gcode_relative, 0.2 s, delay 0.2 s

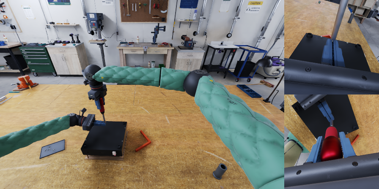R 742 258 1111, 0 0 -100, 96 -29 0, 35. L 742 267 952, 0 -99 -17, -100 0 0, 1. Camera 156 8 1570, 84 0 -54, 1 -100 0

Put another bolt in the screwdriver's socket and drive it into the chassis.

T1 G91 G1 X-0.6 Y0.1 Z0.2 A0.3 B0.1 C-8.6 S24.7
T2 G91 G1 X0.1 Y0.0 Z0.9 A0.0 B0.0 C0.0 S0.0
